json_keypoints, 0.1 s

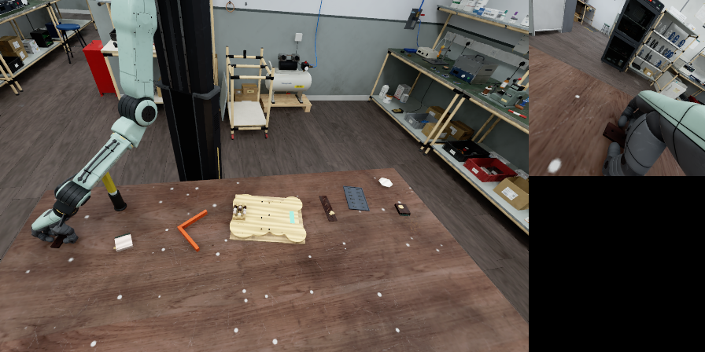R 547 -157 757, 9 3 -100, 32 -95 0, 21, tips 22 28 129, 23 83 130, 8 52 90, -14 48 80. Base. Camera 764 637 1592, -71 -19 -68, -34 94 9
{"arm": {"points": [536.9, -159.9, 876.9, 540.9, -137.6, 757.4, 553.7, -176.1, 757.5], "thumb": [22.2, 28.2, 128.7], "index": [22.6, 83.3, 130.2], "middle": [8.1, 52.4, 89.8], "ring": [-13.7, 48.4, 79.7]}, "base": [0.0, 0.0, 0.000]}

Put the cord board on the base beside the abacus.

{"arm": {"points": [537.0, -159.8, 876.6, 541.7, -140.1, 757.0, 552.9, -173.4, 757.1], "thumb": [22.1, 31.9, 128.6], "index": [23.1, 78.7, 130.2], "middle": [8.1, 52.4, 89.9], "ring": [-13.7, 48.4, 79.8]}, "base": [0.1, 0.0, 0.000]}
